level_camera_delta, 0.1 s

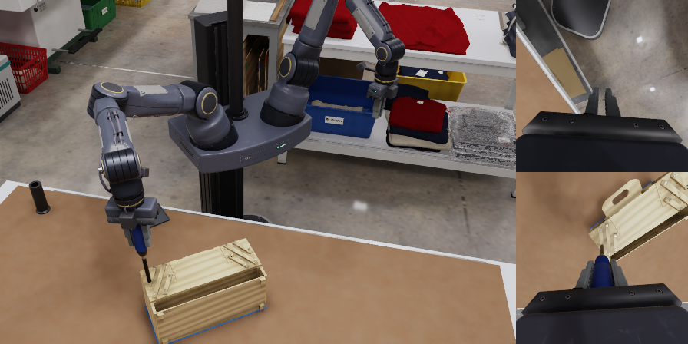R -271 885 854, 6 100 -3, 99 -6 -10, 30. L 417 873 1444, -1 100 0, 67 1 74, 11. Base. Camera 1186, 1 62 79, 100 -2 0

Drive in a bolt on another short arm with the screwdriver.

R506499496503500505471 L500500500
